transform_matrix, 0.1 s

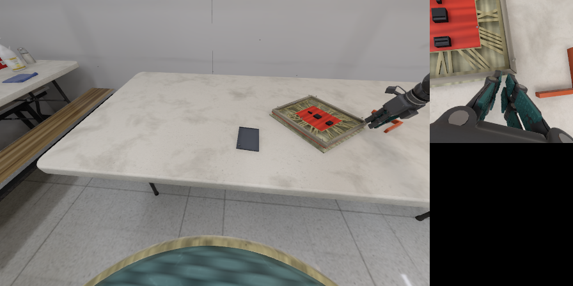R 771 -626 832, 34 8 -94, 21 -98 -1, 12. Base. Head 6 44. Camera 132 8 1257, 71 8 -70, 11 -99 0
matrix: 0.915 0.213 0.344 0.771 0.197 -0.977 0.081 -0.626 0.353 -0.007 -0.935 0.832; gripper: 0.012
base: 0.000 0.000 0.000
head: 0.109 0.775

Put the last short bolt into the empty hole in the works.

matrix: 0.915 0.213 0.343 0.770 0.198 -0.977 0.080 -0.626 0.353 -0.005 -0.936 0.854
